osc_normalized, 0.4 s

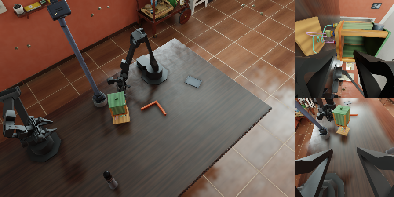R 192 -344 313, 3 76 -65, 100 -5 0, 50. L 127 100 117, 70 -72 -5, 3 -5 100, 36. Camera 941 -272 1317, -46 34 -82, 63 77 -3

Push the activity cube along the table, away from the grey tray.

[0.000, 0.000, 0.000, 0.000, 0.000, 0.000, -0.53, 0.002, -0.043, -0.121, -0.064, -0.036, 0.065, -0.09]
